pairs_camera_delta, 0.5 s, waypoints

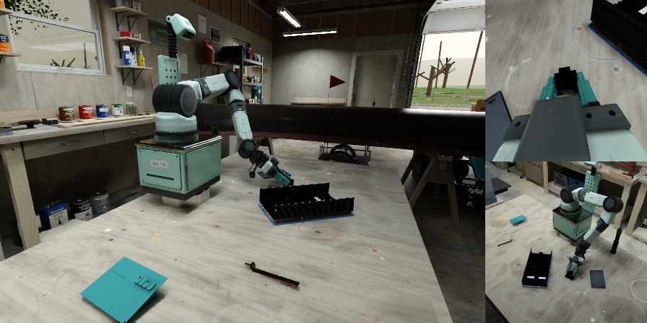R 195 85 1174, 78 63 1, -20 26 -95, 42. Camera 418, 1 -97 -26

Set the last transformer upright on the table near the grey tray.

position x=+0 y=-2 z=-1 rotation rx=-0.1 ry=+0.2 rz=-0.8 grip=-10
